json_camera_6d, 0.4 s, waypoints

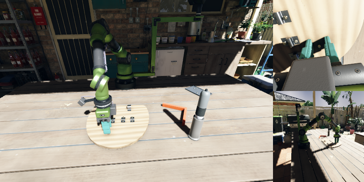R -127 162 550, 2 89 46, 8 46 -88, 28. Camera 422, -2 -88 -47
{"arm": {"position": [-0.127, 0.162, 0.550], "rotation": [0.997, -0.051, 0.062, 0.079, 0.462, -0.883], "gripper": 0.028}}

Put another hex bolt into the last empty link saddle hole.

{"arm": {"position": [-0.140, 0.154, 0.546], "rotation": [0.938, 0.259, 0.230, 0.088, 0.464, -0.882], "gripper": 0.031}}
